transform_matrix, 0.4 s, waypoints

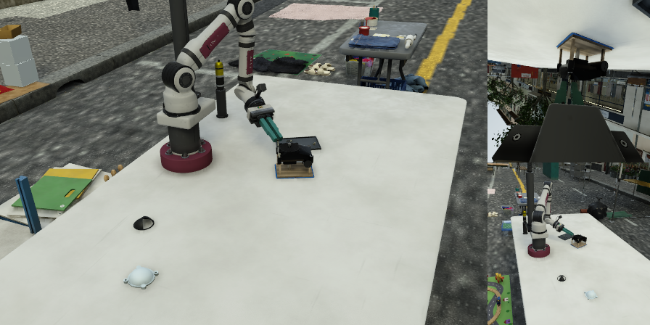R 291 77 860, 72 -61 -33, 64 77 -1, 8. Camera 815 -1242 1535, -39 79 -47, 91 42 -4
matrix: -0.258 0.644 0.721 0.291 0.204 0.765 -0.611 0.077 -0.944 -0.010 -0.328 0.860; gripper: 0.008

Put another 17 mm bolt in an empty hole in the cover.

matrix: -0.266 0.643 0.718 0.292 0.194 0.765 -0.614 0.078 -0.944 -0.024 -0.328 0.858; gripper: 0.000
